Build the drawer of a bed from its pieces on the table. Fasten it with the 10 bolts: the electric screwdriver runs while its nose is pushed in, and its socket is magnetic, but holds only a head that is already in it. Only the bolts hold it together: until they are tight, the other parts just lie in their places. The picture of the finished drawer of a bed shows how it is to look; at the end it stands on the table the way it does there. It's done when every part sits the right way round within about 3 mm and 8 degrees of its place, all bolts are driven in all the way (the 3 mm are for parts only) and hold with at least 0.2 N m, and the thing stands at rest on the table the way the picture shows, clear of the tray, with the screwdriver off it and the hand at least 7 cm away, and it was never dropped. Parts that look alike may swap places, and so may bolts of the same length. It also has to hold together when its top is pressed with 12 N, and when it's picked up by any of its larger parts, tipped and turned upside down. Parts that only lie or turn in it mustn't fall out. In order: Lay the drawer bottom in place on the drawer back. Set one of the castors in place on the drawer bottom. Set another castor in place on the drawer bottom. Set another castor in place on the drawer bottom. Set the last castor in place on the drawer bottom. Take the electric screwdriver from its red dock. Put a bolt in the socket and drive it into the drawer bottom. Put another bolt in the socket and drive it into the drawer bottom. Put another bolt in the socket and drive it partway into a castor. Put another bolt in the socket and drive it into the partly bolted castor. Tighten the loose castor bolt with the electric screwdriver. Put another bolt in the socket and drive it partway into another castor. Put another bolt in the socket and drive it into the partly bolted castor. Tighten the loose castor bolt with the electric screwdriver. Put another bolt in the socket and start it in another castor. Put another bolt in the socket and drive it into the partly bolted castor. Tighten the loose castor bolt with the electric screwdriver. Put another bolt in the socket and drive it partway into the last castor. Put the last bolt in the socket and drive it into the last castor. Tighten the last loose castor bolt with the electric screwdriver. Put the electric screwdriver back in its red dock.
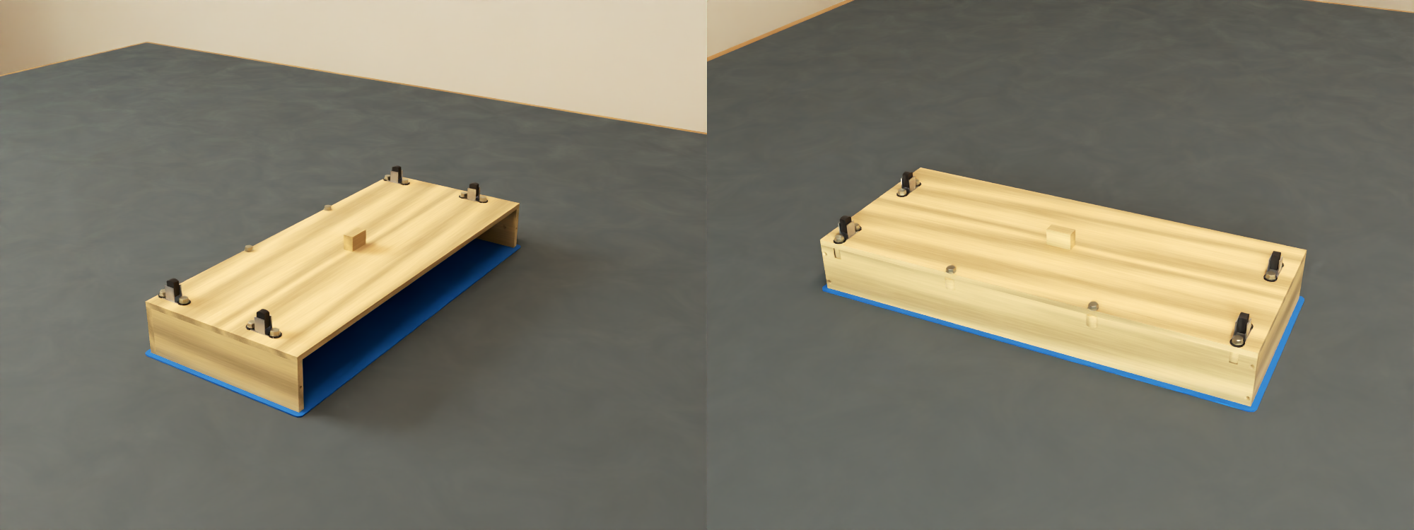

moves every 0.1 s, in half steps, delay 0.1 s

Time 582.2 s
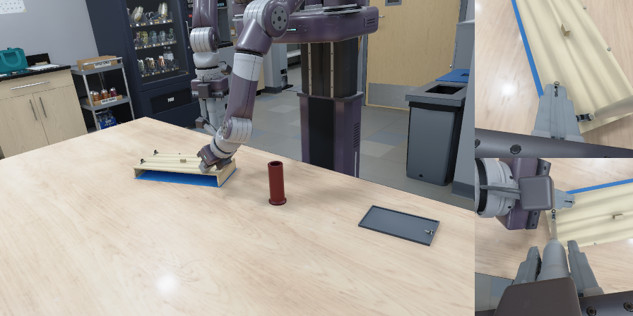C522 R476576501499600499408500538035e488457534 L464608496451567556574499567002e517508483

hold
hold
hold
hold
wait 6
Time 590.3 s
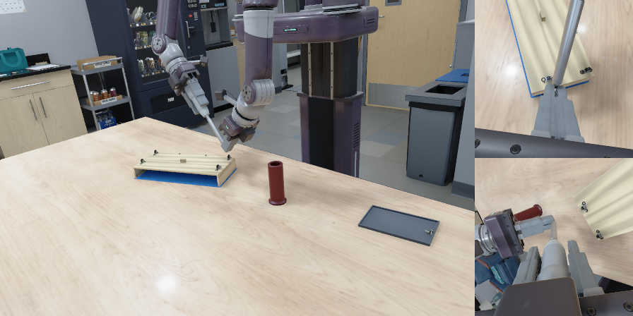C522 R468566509542576451456564563035e465459558 L483592493457577548574500567002e521481477

R501500503531562462500
R501500503527552466500
R502498501515528483500
R502498501499498502500
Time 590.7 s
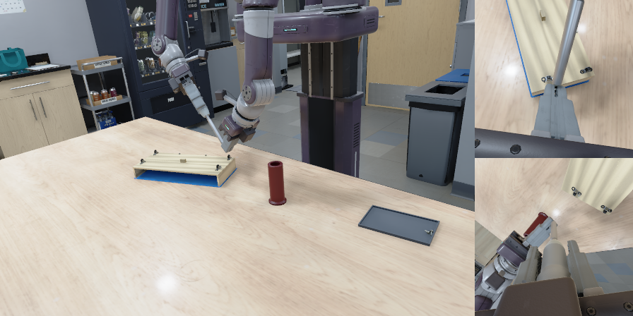C522 R468566509542576451501553585035e464458556 L483592493457577548574500567002e521481477

R503498499481466522500
R503498499468446536500 L502496501
R504496497466438539500
R504496497465436541500
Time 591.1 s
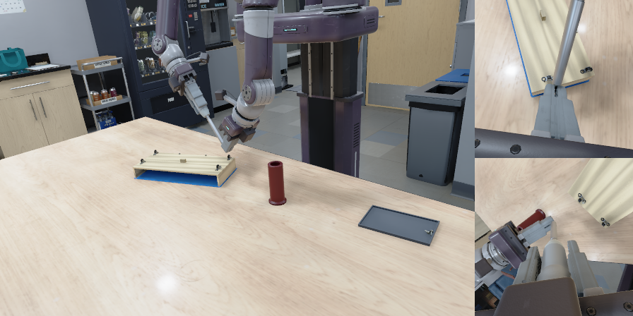C522 R468566509542576451469563571035e465458557 L483592493457577548574500567002e521481477

R503496499465438541500
R502496501466438539500
R502496501466438539500
R502496501470448535500
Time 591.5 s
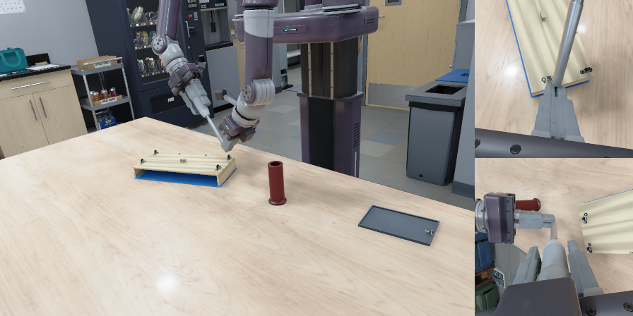C522 R468566509542576451425560528035e467460558 L483592493457577548574500567001e521480477

R502496501484472519500
hold
hold
hold
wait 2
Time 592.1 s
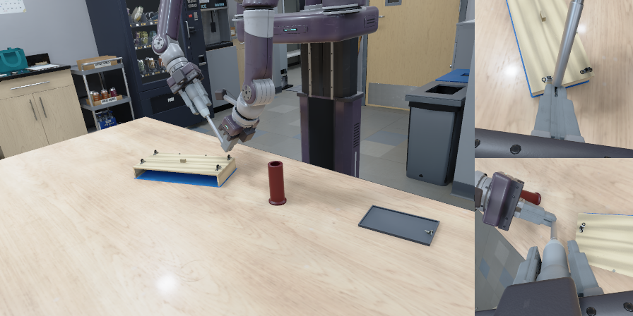C522 R468566508542576451415552508035e468460559 L483592493457577548574500567002e521480477

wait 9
R501496503
hold
hold
hold
hold
hold
hold
hold
hold
L501500503500500500515
L501500503500500500507
hold
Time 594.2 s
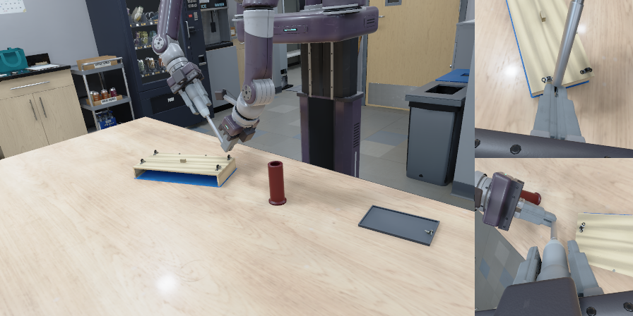C522 R468566508542576451415552508035e468460559 L483592493457576548574500567016e521481477

L502498501
R501496503 L504498500
R498492504 L510496493
R497486507 L514496489
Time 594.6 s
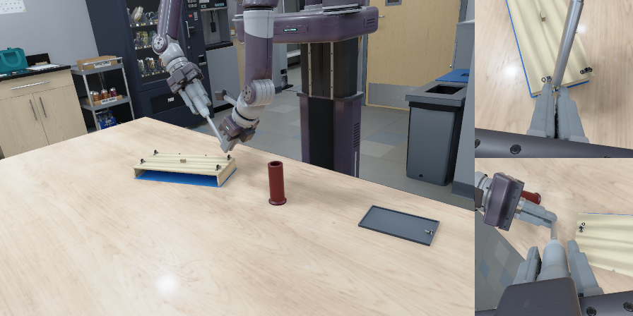C522 R468565509542576451415551508035e468460559 L483592493457576548574500567007e521481477

R494482513 L520496485
R494484513 L526496483
R494492504504502500500 L526498486498502499500
R497498496511502501500 L535500488496502498500
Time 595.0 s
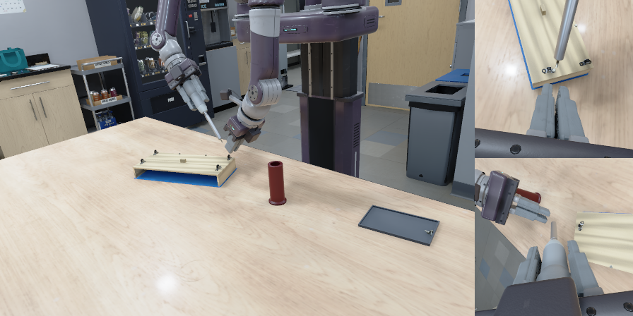C522 R466563510541576451415551508035e468458561 L487591489457576548574500567007e524480474

R497502492518504504500 L553504485495504497500
R499502488523504508500 L571506480492506498500
R502498486524502514500 L584504477492508498500
R508496484525502518500 L591504472493508497500
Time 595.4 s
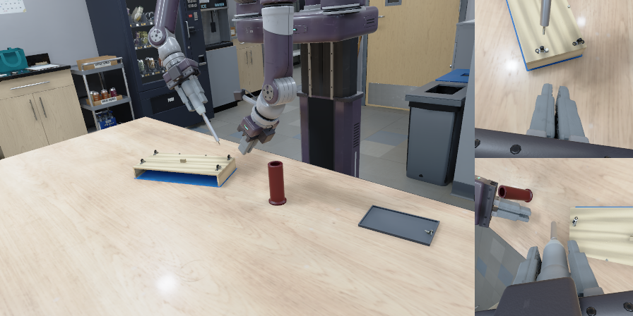C522 R465563509538583460413547516035e469456557 L498592486459579546576502565007e530479470

R509498480524500520500 L596508465491506496500
R509500480522500519500 L596512456489506499500
R510500483519500520500 L590512449489506499500
R512500484517502521500 L587510441487506499500
